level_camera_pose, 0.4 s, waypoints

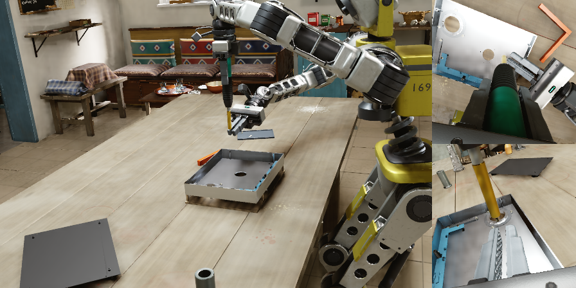R 18 496 1460, -54 30 -78, -82 0 57, 7. L 9 318 1438, -1 100 0, 26 1 96, 31. Base. Camera 647, -3 34 94, 100 7 0
R505624615446530422418500557007 L502579610499600500526501596031 B500500500

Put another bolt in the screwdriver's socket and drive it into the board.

R510625629459568440417500556009 L530595606500600500527500596000
